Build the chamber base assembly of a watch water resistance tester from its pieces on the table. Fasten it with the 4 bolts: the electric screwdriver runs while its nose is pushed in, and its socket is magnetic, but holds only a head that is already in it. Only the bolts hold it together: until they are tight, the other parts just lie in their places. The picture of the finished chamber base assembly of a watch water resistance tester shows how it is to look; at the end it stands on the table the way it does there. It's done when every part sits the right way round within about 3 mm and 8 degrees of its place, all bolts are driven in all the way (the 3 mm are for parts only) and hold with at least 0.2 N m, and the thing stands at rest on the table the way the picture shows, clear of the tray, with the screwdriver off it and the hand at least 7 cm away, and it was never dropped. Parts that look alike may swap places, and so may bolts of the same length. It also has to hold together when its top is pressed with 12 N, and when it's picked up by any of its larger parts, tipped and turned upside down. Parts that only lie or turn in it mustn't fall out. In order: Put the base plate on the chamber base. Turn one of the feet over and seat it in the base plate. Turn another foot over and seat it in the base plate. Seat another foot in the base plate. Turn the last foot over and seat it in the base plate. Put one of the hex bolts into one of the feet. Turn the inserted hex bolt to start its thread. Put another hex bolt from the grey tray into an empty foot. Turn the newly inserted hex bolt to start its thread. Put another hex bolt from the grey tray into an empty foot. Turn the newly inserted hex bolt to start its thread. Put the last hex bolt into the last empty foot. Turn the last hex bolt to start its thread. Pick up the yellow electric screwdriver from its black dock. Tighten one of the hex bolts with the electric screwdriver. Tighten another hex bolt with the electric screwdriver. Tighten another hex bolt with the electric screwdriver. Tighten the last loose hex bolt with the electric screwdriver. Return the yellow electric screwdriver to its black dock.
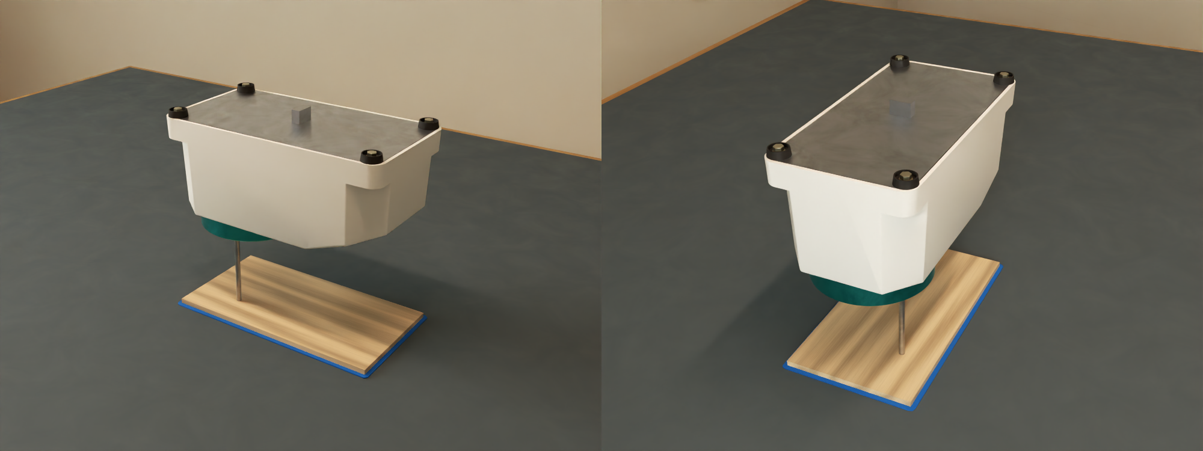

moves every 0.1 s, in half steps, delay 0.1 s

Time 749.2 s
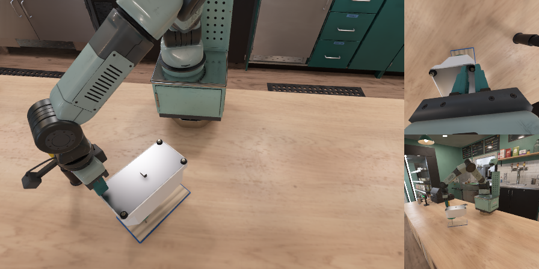C551 R436638319500600500423500564018e491537362

R500500500500444500500
R500500500500422500500
R500500500500410500500
R500500500500406500500
R498498499500404500500
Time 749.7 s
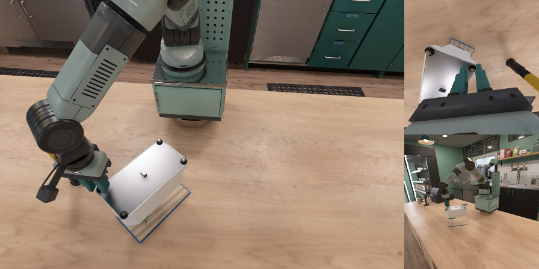C551 R436638319500600500401500514022e486534365

R500500500500404500500
R500500500500404500500
R500500500502402501500
R500498500500404500500
R500500500500406500500
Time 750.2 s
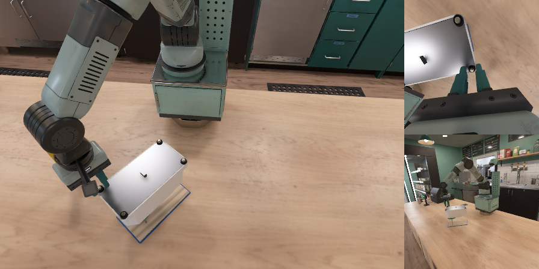C551 R436638319500600500434500425022e479530368

R500502500500412500500
R499500497500424500500
R498498499500444500500
R499500502500472500500
hold
